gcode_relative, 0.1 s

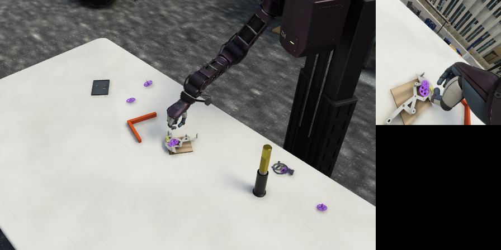R 538 -24 84, 10 6 -99, 94 31 11, 2, tips 15 29 90, 15 50 91, 6 37 62, -8 34 56, -18 32 50. Base. Camera 891 1119 1164, -25 -71 -66, -95 33 1

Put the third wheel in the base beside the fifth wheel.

G91 G1 X-4.3 Y-1.4 Z3.1 A-0.3 B0.3 C3.7 S1.8
